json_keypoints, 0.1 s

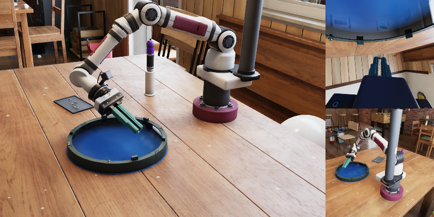R 400 161 102, -41 79 -45, -91 -35 20, 6. Camera 787 1018 585, -44 -80 -41, -88 47 3
{"arm": {"points": [449.1, 65.9, 156.6, 412.3, 165.7, 99.5, 388.4, 156.5, 104.8]}}

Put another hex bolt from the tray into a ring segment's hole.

{"arm": {"points": [450.9, 104.0, 138.9, 407.4, 206.2, 92.5, 389.5, 197.4, 94.1]}}
